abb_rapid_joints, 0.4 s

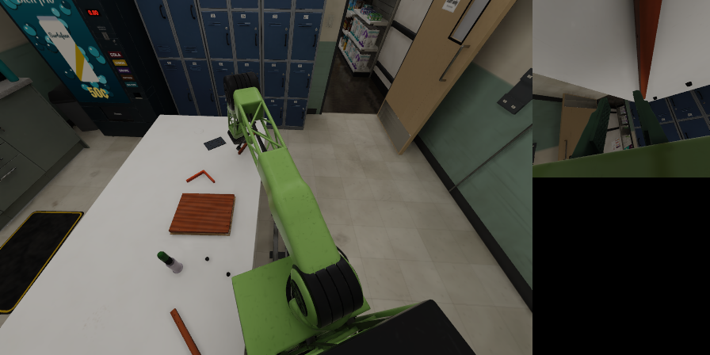R joints -2 70 82 -102 31 -40, 1102 -92 59, 51 -49 -71, 69 72 0, 38. Torso joints 807. Base. Head -19 50. Camera 13 169 964, 61 -21 -77, -33 -94 0
MoveAbsJ [-1.7,70.3,82.1,-102.4,31.2,-39.7], vmax, fine, tool0;
g_MoveTo 37.9;
Set_torso [807.4];
Set_base [0.0,0.0,0.0];
Set_head [-19.2,49.9];

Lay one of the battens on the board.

MoveAbsJ [-1.9,70.6,81.7,-101.9,31.3,-40.1], vmax, fine, tool0;
Set_base [0.0,0.1,0.0];
Set_head [-19.1,50.0];
